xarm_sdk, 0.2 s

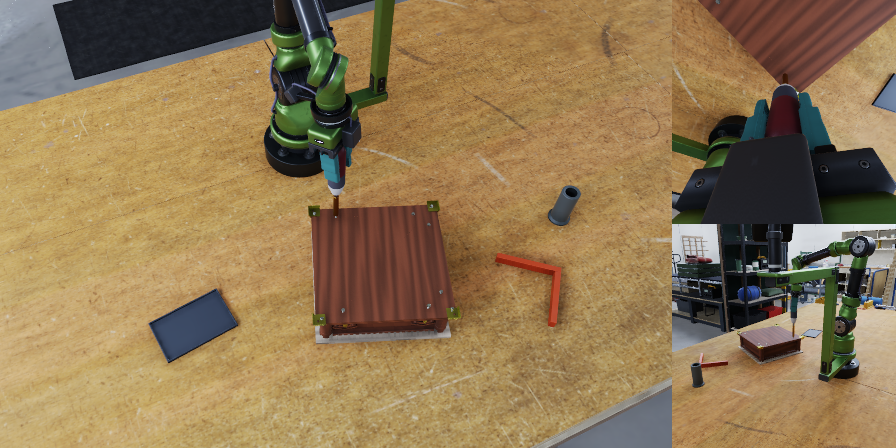R 274 -28 243, 8 6 -100, 60 -80 0, 33. Camera 943 -341 1097, -53 24 -81, 41 91 1
arm.set_servo_cartesian([273.9, -28.0, 243.4, 179.8, -5.7, 36.9])
arm.set_gripper_position(302)

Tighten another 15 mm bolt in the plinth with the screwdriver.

arm.set_servo_cartesian([272.9, -27.6, 242.6, 179.8, -5.7, 36.9])
arm.set_gripper_position(222)
